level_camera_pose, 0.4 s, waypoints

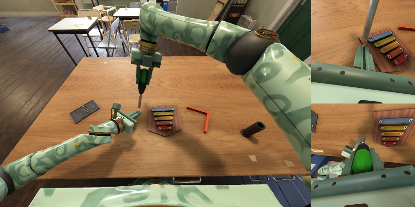R -56 302 348, -20 93 -30, 95 25 15, 34. L -94 465 283, 49 50 71, 83 0 -57, 3. Base. Camera 542, 0 80 60, 100 0 0
R486576337480593470595525515034 L476616321549550571583500443003 B500500500

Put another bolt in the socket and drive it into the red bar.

R486579335480593470595526515000 L476616321549550571583500443000
